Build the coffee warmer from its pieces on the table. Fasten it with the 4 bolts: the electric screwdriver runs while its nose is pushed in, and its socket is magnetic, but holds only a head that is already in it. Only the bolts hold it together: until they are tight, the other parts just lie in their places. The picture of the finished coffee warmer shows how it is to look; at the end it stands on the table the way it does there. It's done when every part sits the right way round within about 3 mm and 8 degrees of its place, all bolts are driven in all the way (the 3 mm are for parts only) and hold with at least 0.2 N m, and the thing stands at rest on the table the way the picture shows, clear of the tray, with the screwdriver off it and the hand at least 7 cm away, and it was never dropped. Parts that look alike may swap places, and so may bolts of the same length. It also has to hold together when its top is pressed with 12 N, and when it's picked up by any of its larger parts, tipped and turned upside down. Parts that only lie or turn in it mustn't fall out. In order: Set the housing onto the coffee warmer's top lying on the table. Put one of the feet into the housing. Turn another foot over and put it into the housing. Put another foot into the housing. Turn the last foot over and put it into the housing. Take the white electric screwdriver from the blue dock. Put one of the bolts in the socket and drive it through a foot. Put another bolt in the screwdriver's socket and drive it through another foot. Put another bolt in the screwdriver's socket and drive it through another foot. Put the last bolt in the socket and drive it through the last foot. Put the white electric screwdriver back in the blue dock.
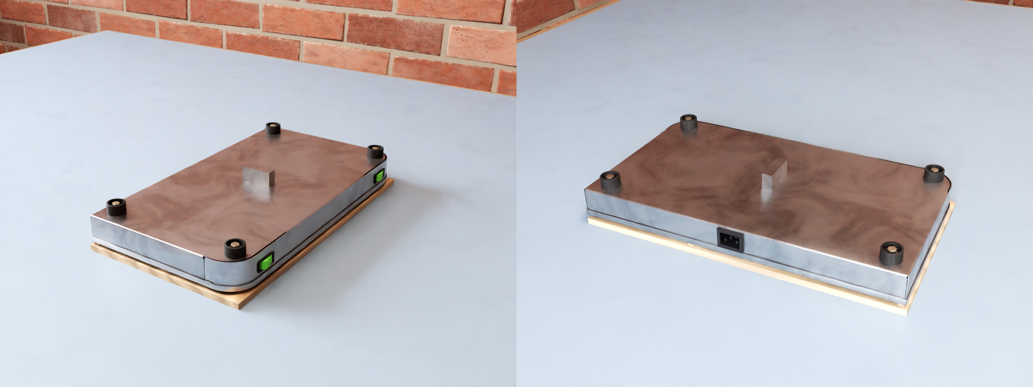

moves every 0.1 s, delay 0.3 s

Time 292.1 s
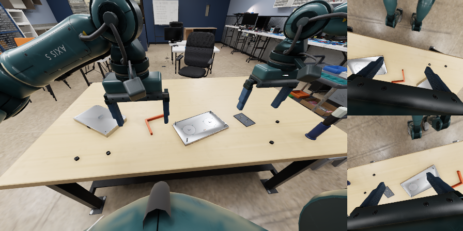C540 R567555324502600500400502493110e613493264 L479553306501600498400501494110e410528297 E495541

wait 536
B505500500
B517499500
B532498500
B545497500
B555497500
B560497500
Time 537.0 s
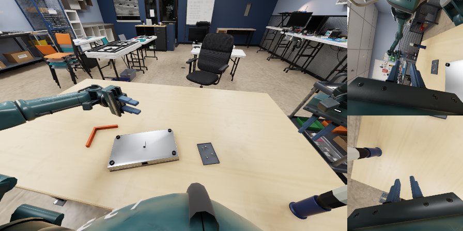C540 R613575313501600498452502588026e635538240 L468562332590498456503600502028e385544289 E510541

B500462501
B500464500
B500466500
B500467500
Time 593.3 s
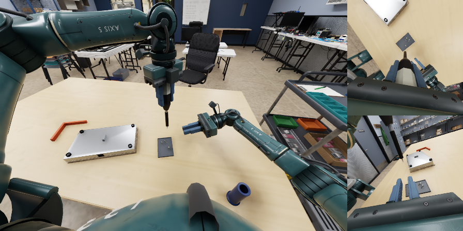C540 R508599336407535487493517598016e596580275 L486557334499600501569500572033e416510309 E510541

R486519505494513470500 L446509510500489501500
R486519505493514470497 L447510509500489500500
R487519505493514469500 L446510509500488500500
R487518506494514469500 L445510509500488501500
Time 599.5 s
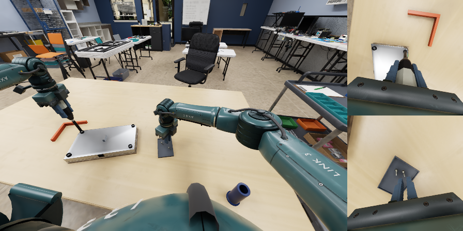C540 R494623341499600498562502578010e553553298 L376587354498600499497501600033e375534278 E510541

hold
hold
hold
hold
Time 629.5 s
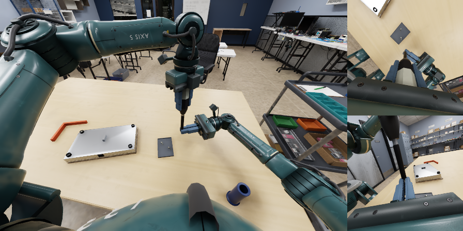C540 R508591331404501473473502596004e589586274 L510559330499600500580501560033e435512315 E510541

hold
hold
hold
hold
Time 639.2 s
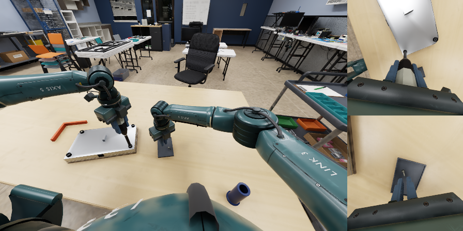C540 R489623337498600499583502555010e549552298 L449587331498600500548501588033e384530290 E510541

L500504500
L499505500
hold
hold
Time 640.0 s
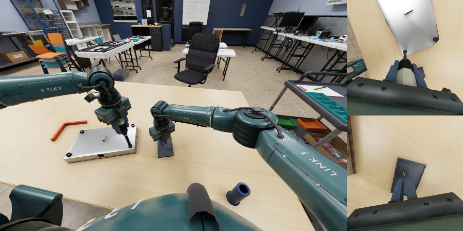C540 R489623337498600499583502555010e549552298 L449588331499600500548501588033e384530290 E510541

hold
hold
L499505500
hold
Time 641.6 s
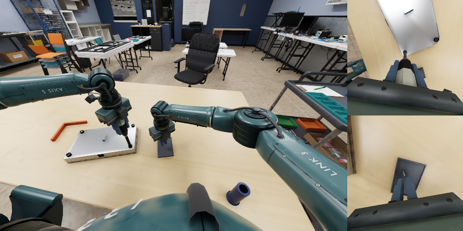C540 R489623337498600499583502555010e549552298 L449589331498600500548501588033e384531290 E510541

hold
L500505500
hold
L499506500
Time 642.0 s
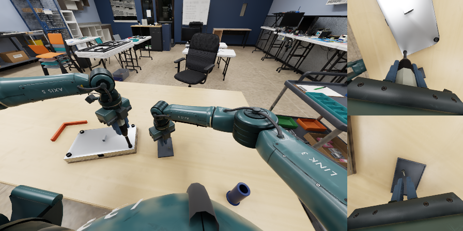C540 R489623337498600499583502555010e549552298 L449589331498600500548501588033e384531290 E510541

hold
hold
hold
hold
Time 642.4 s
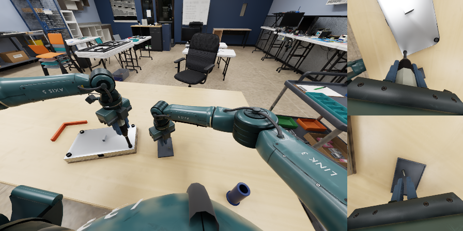C540 R489623337498600499583502555010e549552299 L449589331498600500547501588033e384531290 E510541

hold
hold
L500505500
L500501500
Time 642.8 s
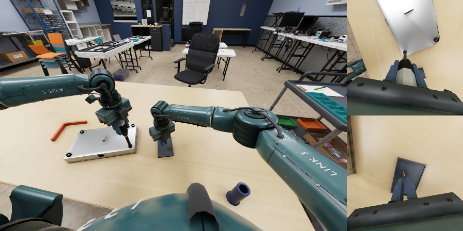C540 R489623337498600499583502555010e549552299 L449589331498600500548501588033e384531290 E510541

L500496500
L499489501
L500483501
L500479500
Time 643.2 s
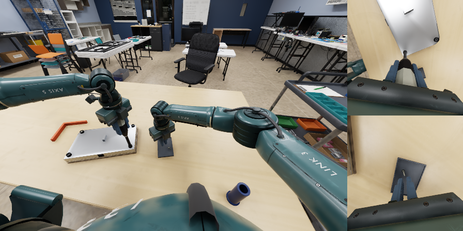C540 R489623337498600499583502555010e550552298 L449588331498600500548501588033e384530290 E510541

L501484499
L500492500
L500496500
hold
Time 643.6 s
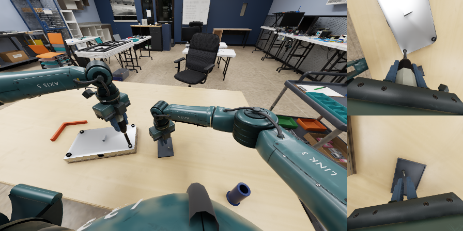C540 R489623337498600499583502555010e550552298 L449582331498600500548501588033e384529290 E510541

hold
hold
hold
hold
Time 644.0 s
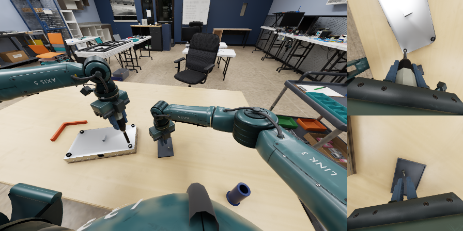C540 R489623337498600499583502555010e550552298 L449581330498600500548501588033e384529290 E510541

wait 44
R500500501
R499501502
R497502504
R497503504
R497503504
R499504502
R500505501
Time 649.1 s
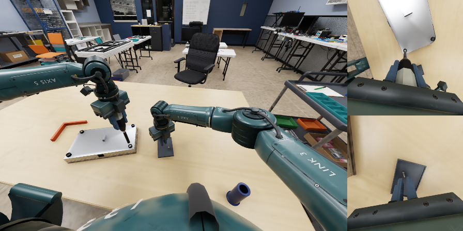C540 R488624338498600499583502555010e548552298 L449581330498600500548501588033e384529290 E510541

R500506500
R499506500
R499505499
R500504499
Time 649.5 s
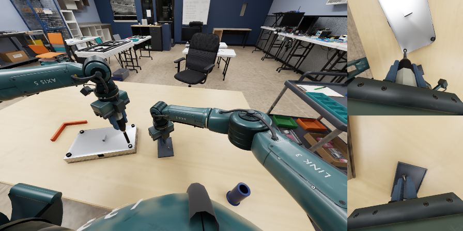C540 R488626339499600499583502555010e546554298 L449581330498600500548501588033e384529290 E510541

R500504500
R500504500
R500500500
hold
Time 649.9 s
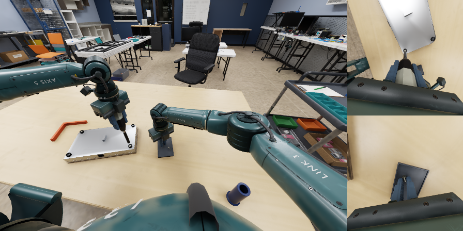C540 R488628339498600499583502555010e546555297 L449581331498600500548501588033e384529290 E510541

hold
hold
hold
hold
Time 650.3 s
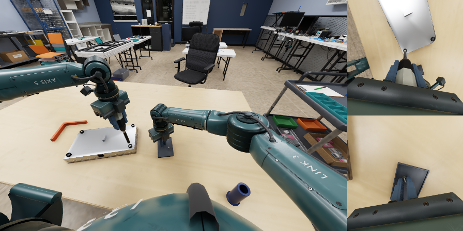C540 R488628339498600499583502555010e546555297 L449581330498600500548501588033e384529290 E510541

R500500500500500500497
hold
hold
R500500500500500500497
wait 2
R500500500500500500507
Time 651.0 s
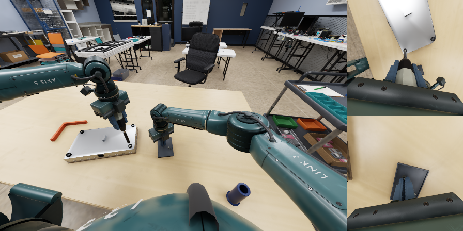C540 R488628339499600499583502555003e546555297 L449581330498600500548501588033e384529290 E510541

hold
hold
hold
hold
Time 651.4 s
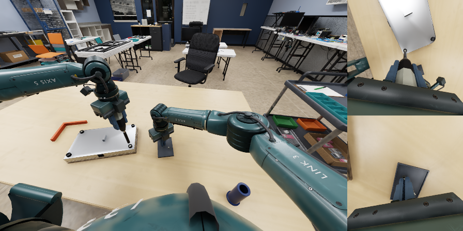C540 R488628339499600499583502555003e546555297 L449581330498600500548501588033e384529290 E510541

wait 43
R500495500
R499489500
R500478500500499502500
R502470499501497504500
R507471496504491512500 L504497499500501500500
R510478490507485521500 L509494497500502500500
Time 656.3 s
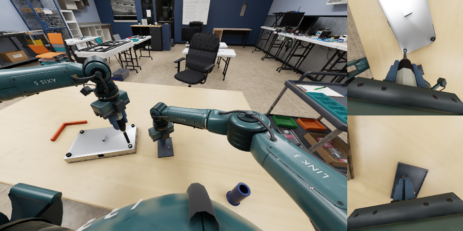C540 R487625339498600499583502555003e547552298 L449581330498600500548501588033e384529290 E510541

R514482488509482526500 L519488495500504500500
R515483486510480528500 L528482494500505500500
R515482485510480528500 L535477491500507500500
R515481485509480528500 L538474489500508500500
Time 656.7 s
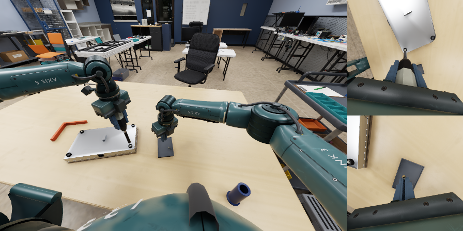C540 R491614337477597505572514568003e571550298 L451580330498600500549501587033e386527292 E510541

R515481485509480528500 L540474488500509500500
R515481484510480529500 L541475488500509500500e531480519
R516481483510480529500 L542475488500509500500
R517481483510480528500 L542475488500509500500
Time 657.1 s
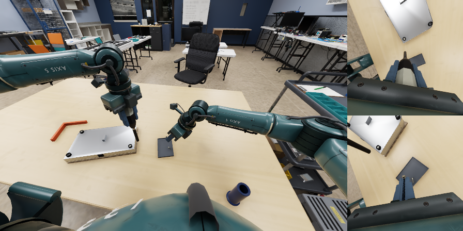C540 R497605330435576504536526589003e595559287 L468569325498600500560501580033e396521300 E510541

R517481483510480528500 L543475489500509500500
R518481483510480528500 L543475490500509500500
R515483483509481526500 L543475491500510500500
R511485483508483523500 L543476491500509499500
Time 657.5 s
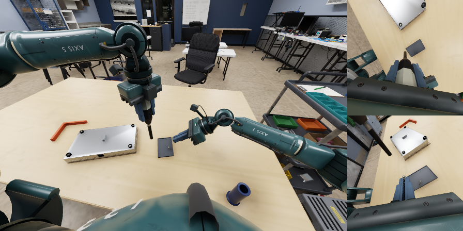C540 R503598325413549494504520598003e605573273 L484560320498600500569501573033e411513307 E510541

R500491487505489515500 L536483492500508499500
R491498492501495507500 L526491494500506500500
R490501496 L514501497500503500500
R495501499500500500500 L505507499
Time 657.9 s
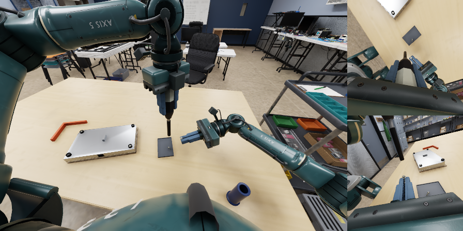C540 R508591318405518475475504597003e603582267 L502550316498600500578501563033e428507311 E510541

L500507499
hold
hold
hold
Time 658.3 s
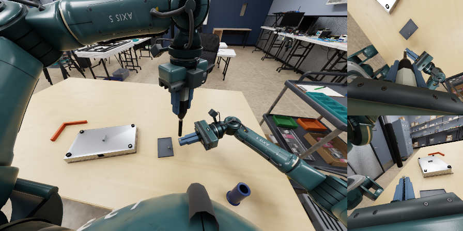C540 R505591317405515473473502596003e601584268 L507551315498600500580501559033e431507312 E510541

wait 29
L501500500
L501502502
L500504502
L500505501
L500504500
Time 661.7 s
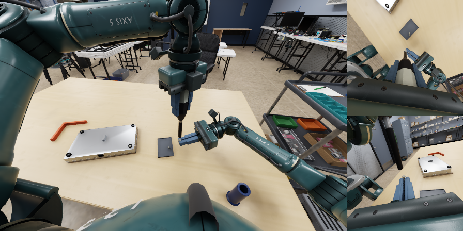C540 R505591317405515473473502596003e601584268 L507552315498600500580501560033e431508312 E510541

L500504500
L499504500
L499504500
L500504500
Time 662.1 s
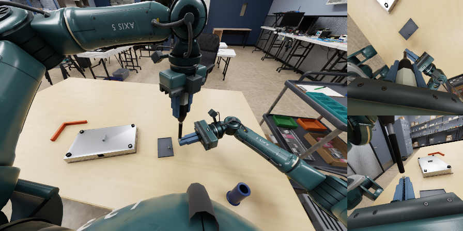C540 R505591317405515473473502596003e601584268 L507554315498600500580501560033e431509313 E510541

L500504499
L500503499
L500503500
L500503500
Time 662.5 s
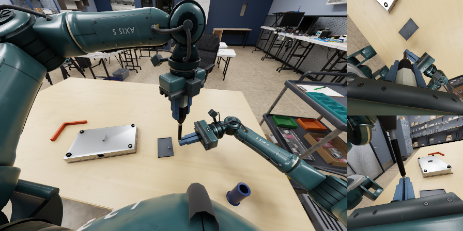C540 R505591317405515473473502596003e601584268 L507556315498600500580501560033e431510313 E510541

L500504500e499498500
L500505500
R499497500499500503500 L500505500
R499498500498500506500 L500507500
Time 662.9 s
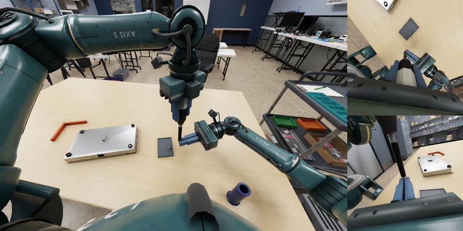C540 R505592317405516473473503596003e601584268 L507558315498600500580501560033e431510313 E510541

R499497500498500509500 L500507500
R499497500498500509500 L500507500
R500497500498500508500
R499497499498500507500
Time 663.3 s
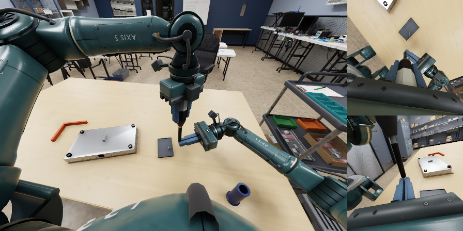C540 R505592317404510473473503596003e600586267 L507559315498600500580502560033e431510313 E510541

R499497499499500505507
hold
hold
hold
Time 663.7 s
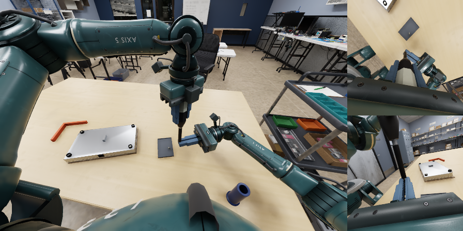C540 R505593317404500473473503596003e598589265 L507560315498600500580501560033e431511313 E510541

R500497500500499501500
R500497500
R500498500
hold
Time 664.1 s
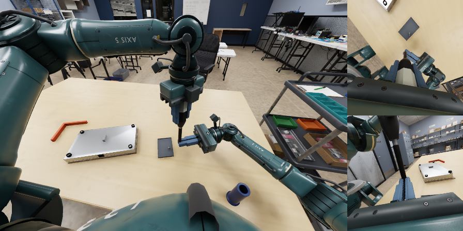C540 R505592317404501473473503596004e598589265 L507560315498600500580502560033e431511313 E510541

hold
hold
hold
hold
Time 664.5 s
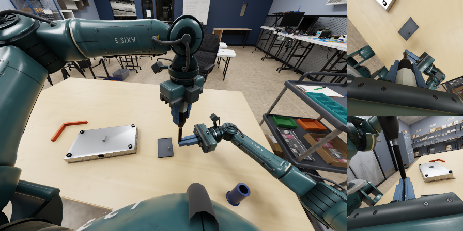C540 R505592317404500473473502596004e598589265 L507560315499600500580501560033e431511313 E510541

hold
hold
hold
hold
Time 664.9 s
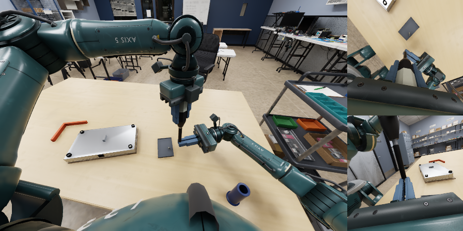C540 R505592317404500473473503596003e598589265 L507560315499600500580501560033e431511313 E510541

hold
hold
hold
hold
